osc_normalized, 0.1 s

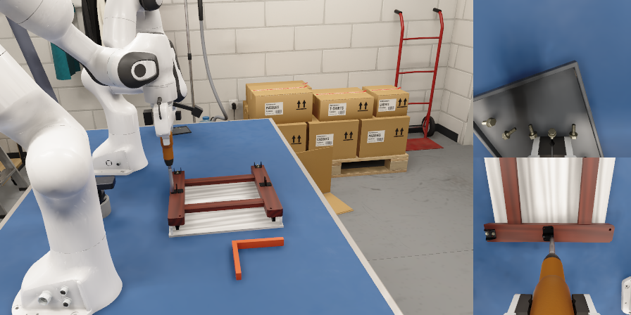R 239 -20 233, 4 0 -100, 0 -100 0, 35. L 208 731 15, 0 0 -100, 12 99 0, 2. Camera 319 -1138 618, 9 92 -38, 99 -11 -3

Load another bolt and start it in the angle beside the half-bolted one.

[0.000, 0.000, 0.000, 0.000, 0.000, 0.000, 1.00, 0.006, -0.011, 0.026, -0.005, -0.006, 0.007, 1.00]
